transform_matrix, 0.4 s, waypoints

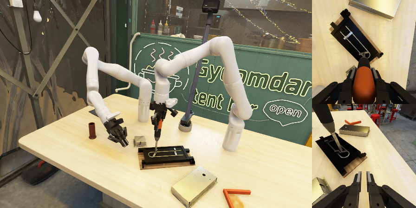R 492 -216 863, 13 79 -60, 99 -17 0, 12. L 414 -54 989, 0 0 -100, 100 -8 0, 35. Camera 1173 251 1484, -83 -36 -42, -43 90 8
right matrix: 0.106 0.985 0.135 0.492 0.592 -0.172 0.788 -0.216 0.799 -0.004 -0.601 0.863; gripper: 0.012
left matrix: 0.082 0.997 0.001 0.414 0.997 -0.082 -0.004 -0.054 -0.004 0.001 -1.000 0.989; gripper: 0.035

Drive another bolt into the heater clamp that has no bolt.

right matrix: 0.104 0.985 0.137 0.493 0.598 -0.172 0.783 -0.216 0.795 0.000 -0.607 0.863
left matrix: 0.082 0.997 -0.004 0.413 0.997 -0.082 -0.005 -0.051 -0.005 -0.004 -1.000 0.985; gripper: 0.025
